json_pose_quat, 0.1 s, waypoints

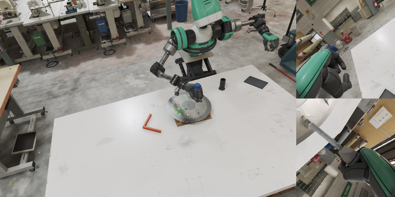R 725 -322 199, 99 -9 -8, 8 98 -16, 0, tips 35 64 102, 20 37 69, 5 36 68, -9 32 64, -22 30 62. L 530 297 270, 42 0 -91, -91 1 -42, 2, tips 17 -34 106, 18 -60 108, 7 -43 74, -10 -40 66, -21 -39 59. Base. Camera 1561 -770 1064, -75 12 -66, 26 96 -13
{"right": {"position": [0.725, -0.322, 0.199], "rotation": [0.674, -0.024, 0.734, -0.086], "gripper": 0.000, "thumb": [0.035, 0.064, 0.102], "index": [0.020, 0.037, 0.069], "middle": [0.005, 0.036, 0.068], "ring": [-0.009, 0.032, 0.064], "little": [-0.022, 0.030, 0.062]}, "left": {"position": [0.530, 0.297, 0.270], "rotation": [0.153, -0.688, 0.693, -0.154], "gripper": 0.002, "thumb": [0.017, -0.034, 0.106], "index": [0.018, -0.060, 0.108], "middle": [0.007, -0.043, 0.074], "ring": [-0.010, -0.040, 0.066], "little": [-0.021, -0.039, 0.059]}, "base": [0.000, 0.000, 0.000]}

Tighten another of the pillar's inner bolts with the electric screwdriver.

{"right": {"position": [0.723, -0.367, 0.199], "rotation": [0.672, -0.026, 0.735, -0.089], "thumb": [0.034, 0.066, 0.102], "index": [0.020, 0.044, 0.056], "middle": [0.005, 0.043, 0.057], "ring": [-0.010, 0.042, 0.055], "little": [-0.021, 0.039, 0.049]}, "left": {"position": [0.529, 0.297, 0.270], "rotation": [0.150, -0.683, 0.698, -0.154], "gripper": 0.003, "middle": [0.007, -0.043, 0.075], "ring": [-0.010, -0.041, 0.066]}, "base": [-0.001, 0.000, 0.000]}
